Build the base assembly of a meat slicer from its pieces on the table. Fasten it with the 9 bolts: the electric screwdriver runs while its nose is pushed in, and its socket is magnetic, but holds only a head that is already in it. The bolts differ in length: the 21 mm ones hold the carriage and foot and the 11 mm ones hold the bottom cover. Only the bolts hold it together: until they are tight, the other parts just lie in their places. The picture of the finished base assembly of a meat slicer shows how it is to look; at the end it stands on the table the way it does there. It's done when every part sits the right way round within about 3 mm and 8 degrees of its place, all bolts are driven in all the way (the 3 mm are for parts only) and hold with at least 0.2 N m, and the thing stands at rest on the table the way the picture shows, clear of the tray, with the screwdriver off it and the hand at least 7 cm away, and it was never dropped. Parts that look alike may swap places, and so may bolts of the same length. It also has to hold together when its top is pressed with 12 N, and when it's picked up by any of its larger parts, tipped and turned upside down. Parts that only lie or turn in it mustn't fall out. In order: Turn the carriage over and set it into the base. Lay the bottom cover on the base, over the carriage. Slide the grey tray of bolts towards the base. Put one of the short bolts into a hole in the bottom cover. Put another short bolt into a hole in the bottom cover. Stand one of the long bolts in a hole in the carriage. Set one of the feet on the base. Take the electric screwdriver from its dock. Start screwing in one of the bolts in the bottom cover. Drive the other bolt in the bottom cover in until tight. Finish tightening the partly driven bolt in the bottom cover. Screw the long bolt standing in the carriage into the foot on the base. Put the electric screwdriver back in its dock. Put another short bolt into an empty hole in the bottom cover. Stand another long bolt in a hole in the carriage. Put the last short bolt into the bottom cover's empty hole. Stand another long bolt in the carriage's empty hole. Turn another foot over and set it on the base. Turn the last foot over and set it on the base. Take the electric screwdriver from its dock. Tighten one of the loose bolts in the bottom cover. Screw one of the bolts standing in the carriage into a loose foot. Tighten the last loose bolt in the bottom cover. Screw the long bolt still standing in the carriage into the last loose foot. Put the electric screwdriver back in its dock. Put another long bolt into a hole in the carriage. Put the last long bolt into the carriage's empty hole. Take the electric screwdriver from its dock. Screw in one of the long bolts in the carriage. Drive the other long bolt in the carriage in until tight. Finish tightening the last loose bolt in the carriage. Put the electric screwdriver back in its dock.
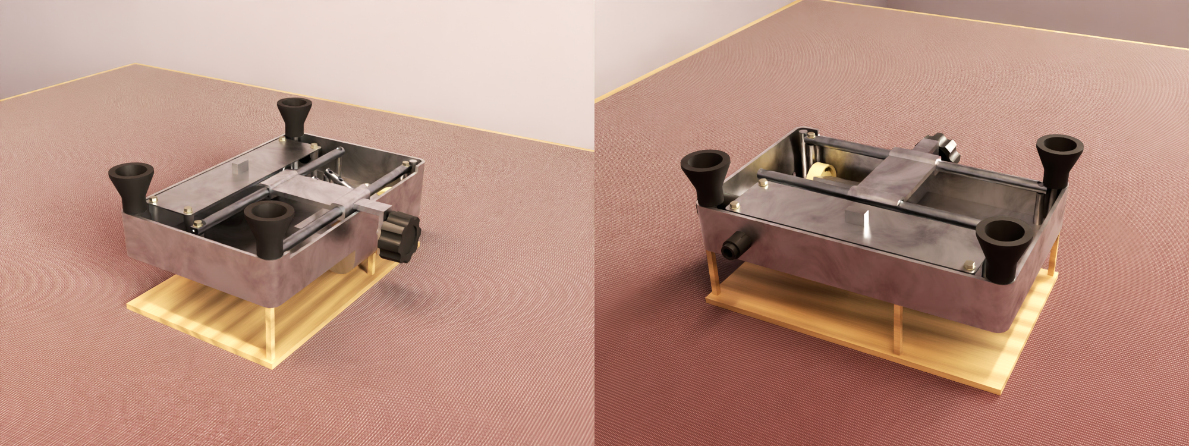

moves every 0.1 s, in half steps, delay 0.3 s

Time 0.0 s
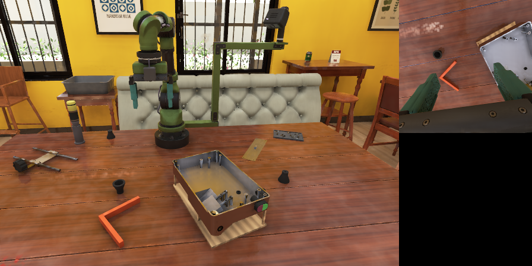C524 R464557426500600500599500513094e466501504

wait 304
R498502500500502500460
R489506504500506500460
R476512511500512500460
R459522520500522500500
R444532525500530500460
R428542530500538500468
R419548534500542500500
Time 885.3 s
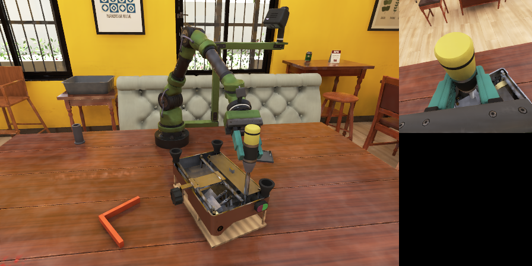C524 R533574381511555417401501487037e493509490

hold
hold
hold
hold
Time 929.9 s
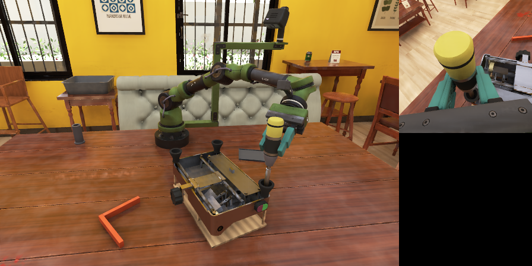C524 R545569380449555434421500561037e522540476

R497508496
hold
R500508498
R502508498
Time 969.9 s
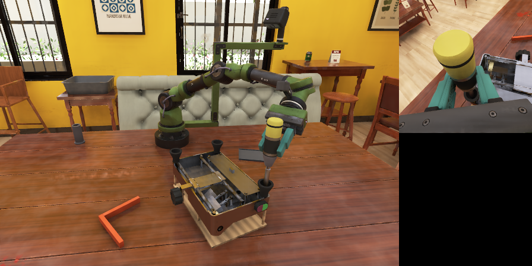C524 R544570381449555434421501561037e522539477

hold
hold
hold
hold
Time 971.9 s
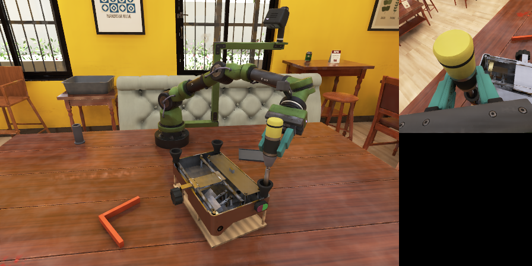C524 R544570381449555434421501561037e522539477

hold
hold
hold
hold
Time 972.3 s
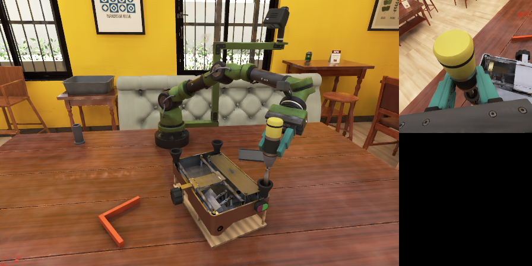C524 R544570381449555434421501561037e522539477

hold
hold
hold
hold
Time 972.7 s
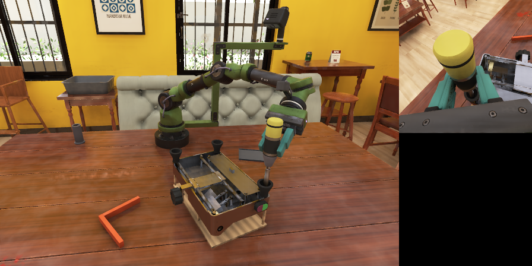C524 R544570381449555434421501561037e522539477

hold
hold
hold
hold
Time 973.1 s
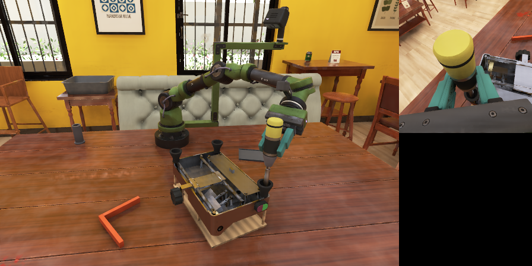C524 R544570381449555434421501561037e522539477

hold
hold
hold
R500508500
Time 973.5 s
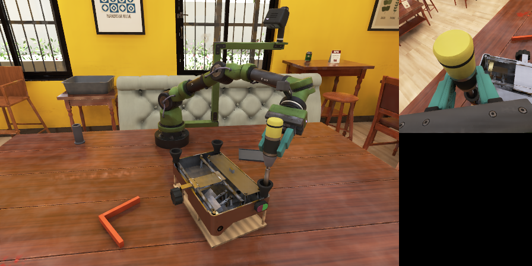C524 R544570381449555434421501561037e522539477

R500504500
R500500500
R500498500
R498498500
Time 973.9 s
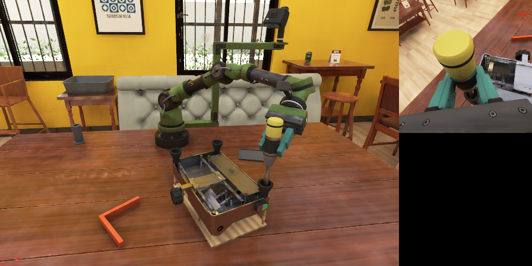C524 R544570381449555434421500561037e522540477

R498498502
hold
hold
hold
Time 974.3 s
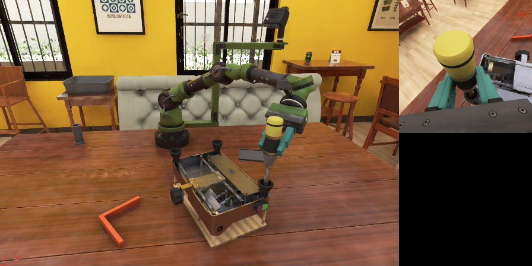C524 R544569381449556434421500561037e522540476

hold
hold
hold
hold
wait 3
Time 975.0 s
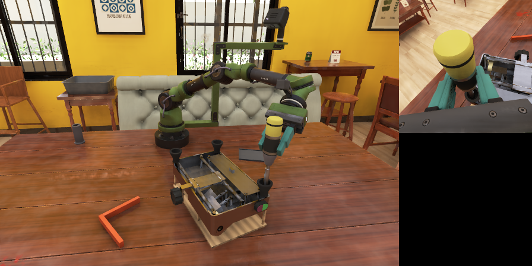C524 R544569381449556434421500561037e522540477

hold
hold
hold
hold
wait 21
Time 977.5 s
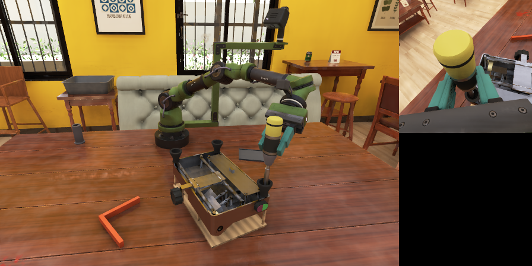C524 R544569381449556434421500561037e521540477

hold
hold
hold
hold
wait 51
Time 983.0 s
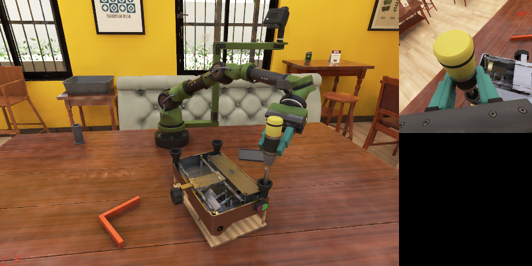C524 R544569381449556434421500561037e521540477

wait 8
R502496500
hold
R502498500
R504498499
hold
R502498502
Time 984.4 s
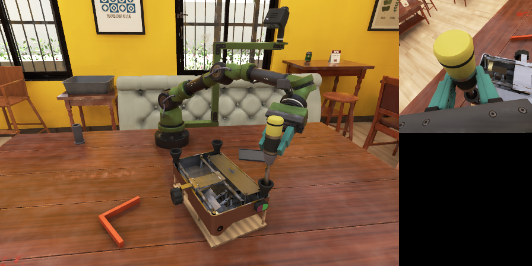C524 R544569381449556435421500561037e522540476

hold
hold
hold
hold
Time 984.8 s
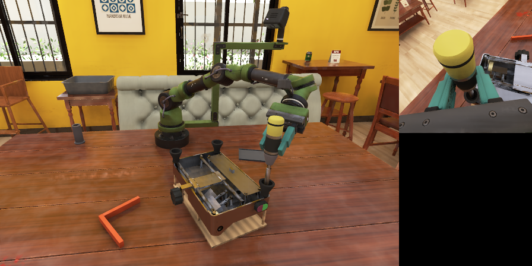C524 R545569381449556434421500562037e522541476

hold
hold
hold
hold
hold
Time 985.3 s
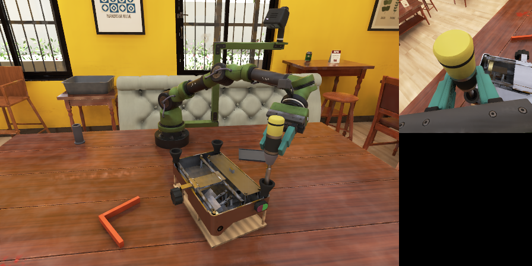C524 R545569381449556434421500561037e522541476

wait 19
R502500502
R502502502
hold
R500504500
R500504500
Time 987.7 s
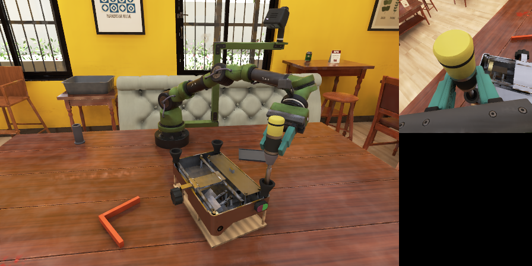C524 R545569381449556434421500561037e522541476

R500502502
R500504502
hold
hold
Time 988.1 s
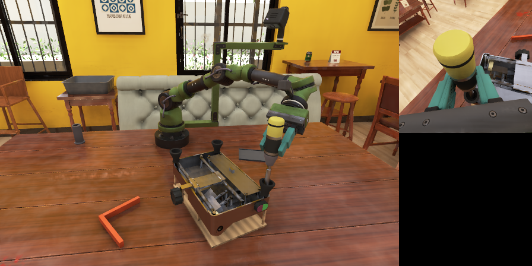C524 R545570381449555434421500561037e522541476

hold
hold
hold
hold
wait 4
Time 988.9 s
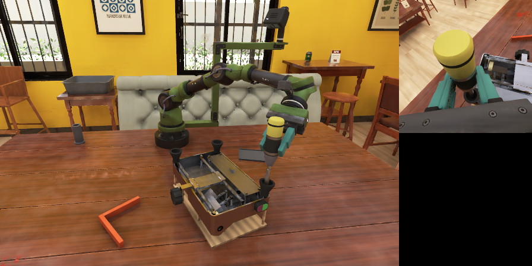C524 R545570381449555434421500561037e522540477

hold
hold
hold
hold
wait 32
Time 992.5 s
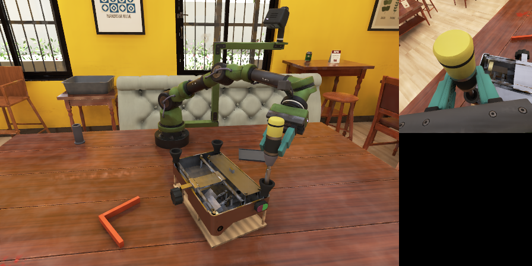C524 R545570381449555434421500561037e522540477

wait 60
R500502500
hold
R502502502
hold
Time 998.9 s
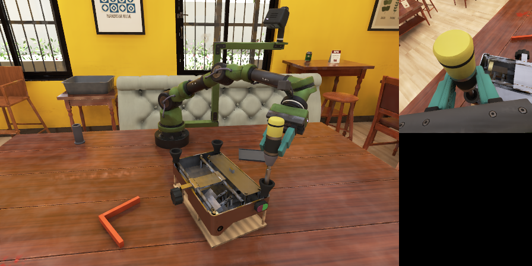C524 R545570381449555434421500561037e522540477

R505502503
hold
hold
R498502502
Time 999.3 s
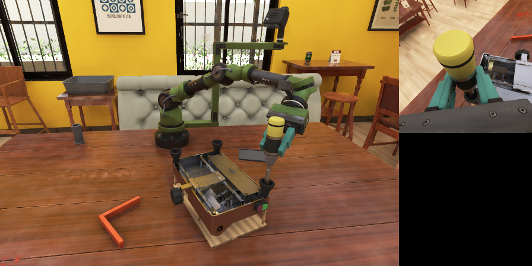C524 R545570381449555434421500562037e522541477

hold
R498502500
R500504498
hold
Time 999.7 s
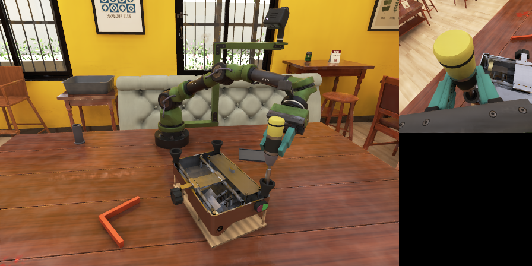C524 R545570381449555434421500561037e522540477

R502502498
hold
R502502500
R502502502
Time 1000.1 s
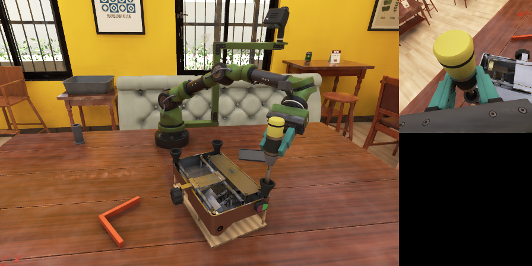C524 R545570381449555434421500561037e522540477

hold
R500502502
hold
hold
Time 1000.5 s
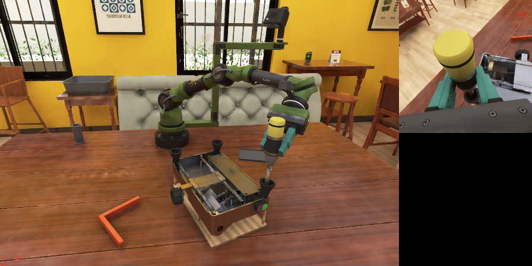C524 R545570381448555434421500561037e522541476

R500502500
hold
hold
hold
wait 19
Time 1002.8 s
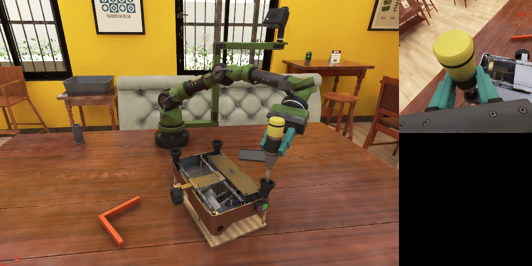C524 R545570381449555434421500561037e522541476

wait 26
R500506502
R500510502
R500510502
R500512502
hold
hold
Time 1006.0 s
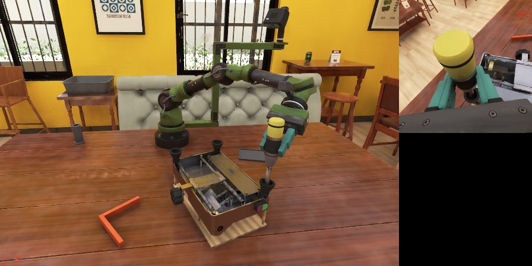C524 R545570381449554434421500561037e522540477

R502508502
hold
R502512500
hold
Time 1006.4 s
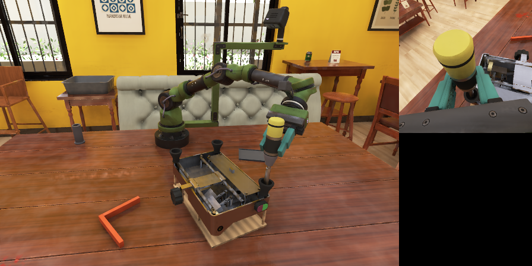C524 R545570381448554434421499561037e522540477

hold
R500508498
hold
R502508498
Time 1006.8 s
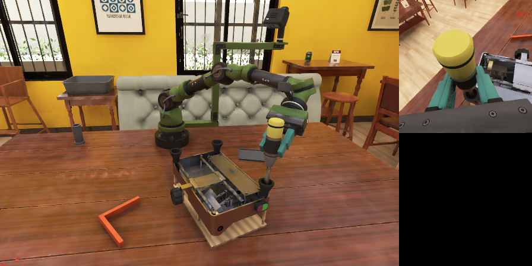C524 R545571382448555434421500561037e522540477

hold
hold
hold
hold
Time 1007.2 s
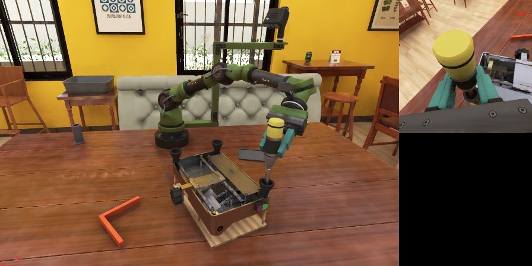C524 R545571381449555434421500561037e522540477

hold
hold
hold
hold
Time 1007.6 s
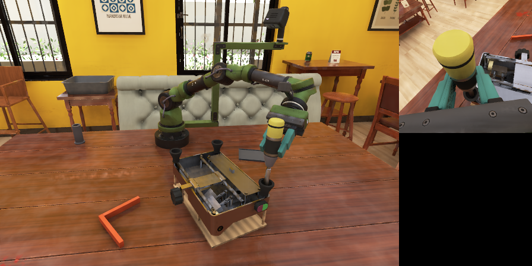C524 R545571381448555434421500561037e522540477

hold
hold
hold
hold
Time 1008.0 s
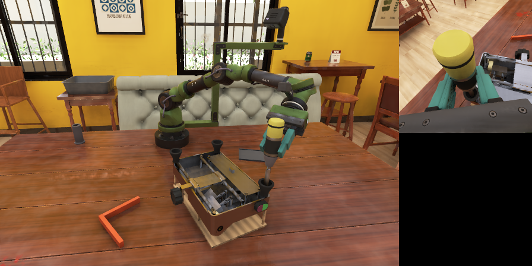C524 R545571381448555434421500561037e522540477

hold
hold
hold
hold
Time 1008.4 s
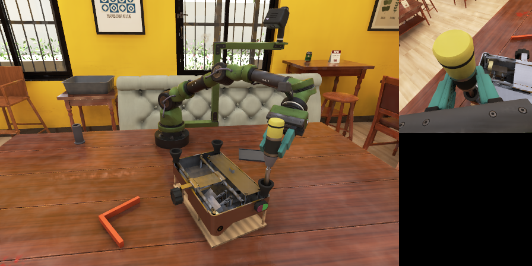C524 R545571381449555434421500561037e522540477

hold
hold
hold
hold
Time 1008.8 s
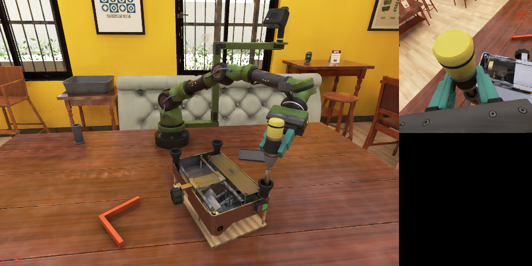C524 R545571381448555434421500561037e522540477

hold
hold
hold
hold
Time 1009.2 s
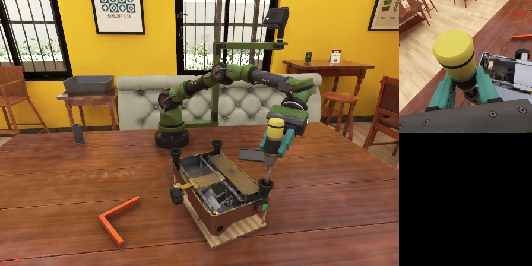C524 R545571381449555434421500561037e522540477

hold
hold
hold
hold
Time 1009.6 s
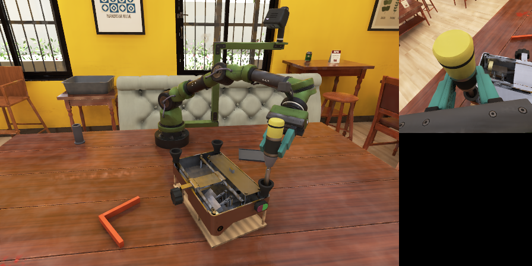C524 R545571381448555434421500561037e522540477

hold
hold
hold
hold
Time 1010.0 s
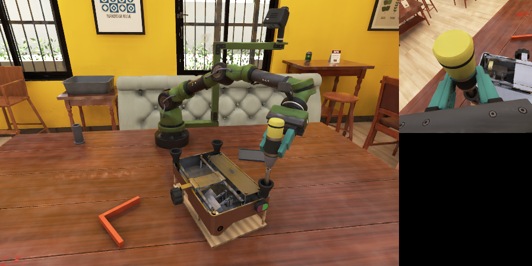C524 R545571381449555434421500561037e522540477

hold
hold
hold
hold
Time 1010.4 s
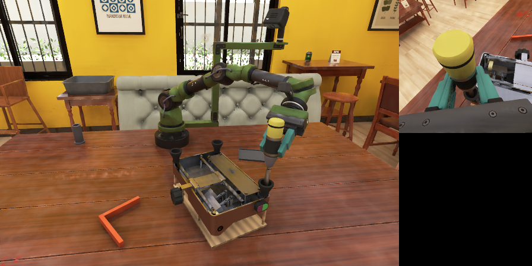C524 R545571381448555434421500561037e522540477

hold
hold
hold
hold
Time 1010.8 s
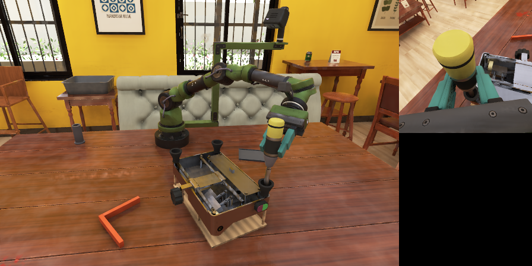C524 R545571381448555434421500561037e522540477

hold
hold
hold
hold
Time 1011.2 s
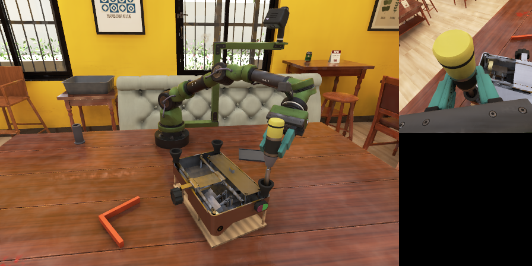C524 R545571381448555434421500561037e522540477

hold
hold
hold
hold
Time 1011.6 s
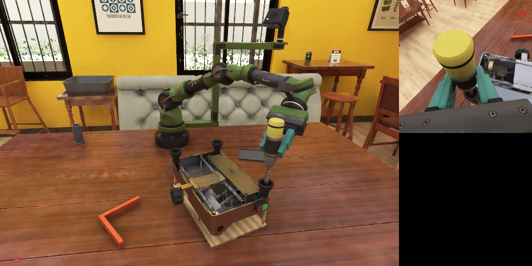C524 R545571381448555434421500561037e522540477

hold
hold
hold
hold
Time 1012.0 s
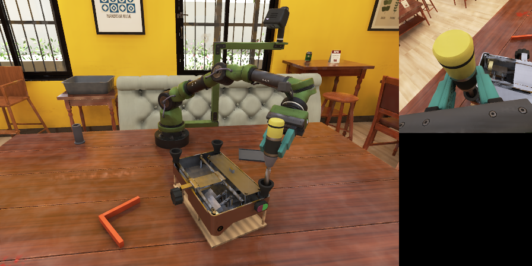C524 R545571381449555434421500561037e522540477

hold
hold
hold
hold
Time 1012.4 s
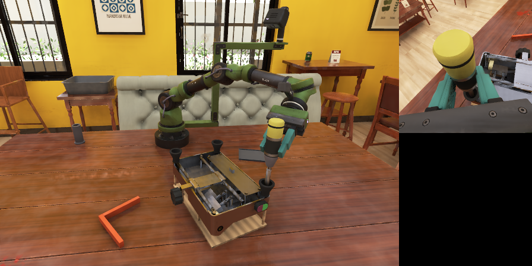C524 R545571381449555434421500561037e522540477

hold
R500508500
hold
R500508500
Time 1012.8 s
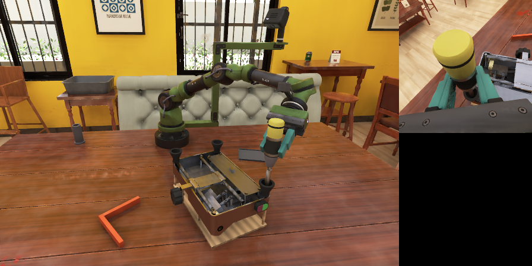C524 R545571381449555434421500561037e522540477

R500510500
hold
R502508500
R502508500
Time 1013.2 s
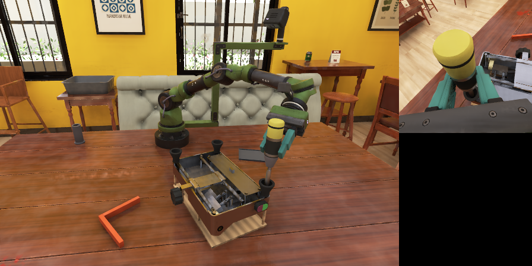C524 R545571381449555434421500561037e522540477

R500508500502500498500
hold
hold
hold
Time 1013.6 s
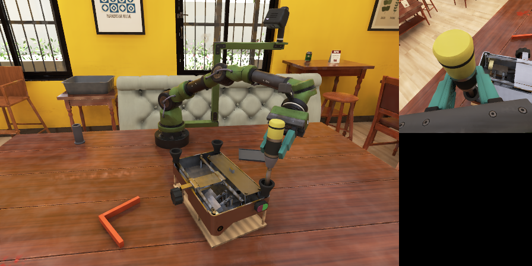C524 R546571381449555434421500561037e523541477

hold
hold
hold
hold
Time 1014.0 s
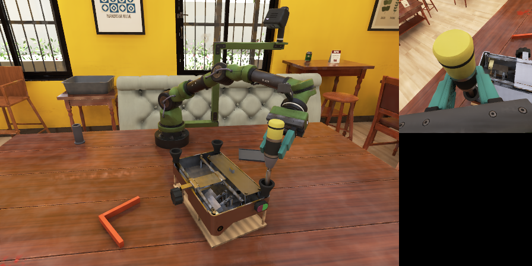C524 R545572381449555434421500561037e522540477

hold
hold
hold
hold
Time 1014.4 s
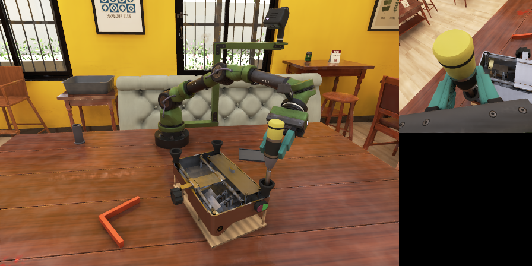C524 R545572381449555434421500561037e522540477

hold
hold
hold
hold
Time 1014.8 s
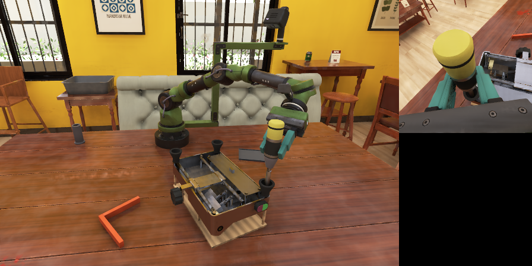C524 R545572381449555434421500561037e522541477

hold
hold
hold
hold
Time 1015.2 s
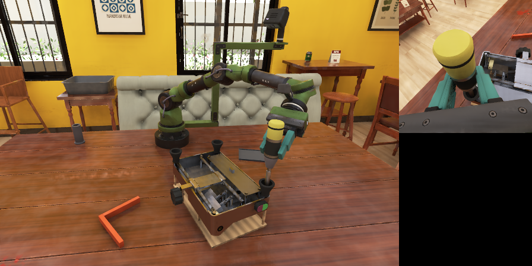C524 R545572381449555434421500561037e522541477

hold
hold
hold
hold
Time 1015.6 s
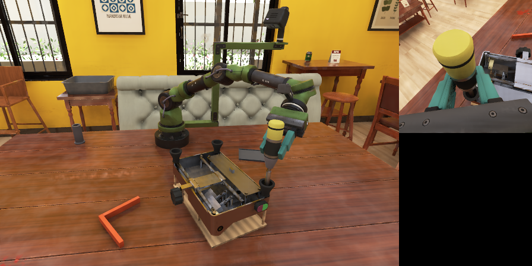C524 R545572381449555434421500561037e522541477

hold
hold
hold
hold
